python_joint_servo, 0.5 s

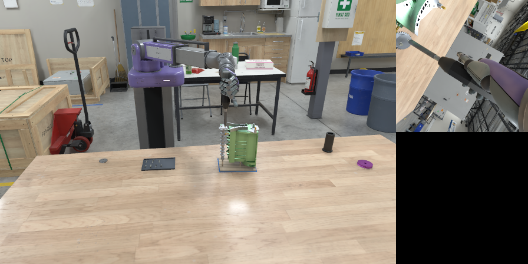R joints -34 91 210 -64 -47 -14, 823 330 344, 64 -70 -30, 71 70 -11, 0, tips 65 96 79, 21 42 87, 5 33 80, -11 29 74, -28 36 71. Torso joints 679. Base. Camera 1829 171 659, -91 7 -42, 8 100 -1
arm.servo_j([-0.601, 1.590, 0.210, -1.115, -0.814, -0.243])
arm.gripper.move(0.000)
arm.move_thumb(0.065, 0.096, 0.079)
arm.move_index(0.021, 0.042, 0.087)
arm.move_middle(0.005, 0.033, 0.080)
arm.move_ring(-0.011, 0.029, 0.074)
arm.move_little(-0.028, 0.036, 0.071)
torso.move(0.679)
base.move(0.000, 0.000, 0.000)

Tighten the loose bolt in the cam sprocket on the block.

arm.servo_j([-0.602, 1.587, 0.211, -1.121, -0.822, -0.234])
arm.move_thumb(0.064, 0.095, 0.080)
arm.move_index(0.021, 0.041, 0.083)
arm.move_middle(0.006, 0.033, 0.075)
arm.move_ring(-0.011, 0.029, 0.069)
arm.move_little(-0.028, 0.036, 0.068)
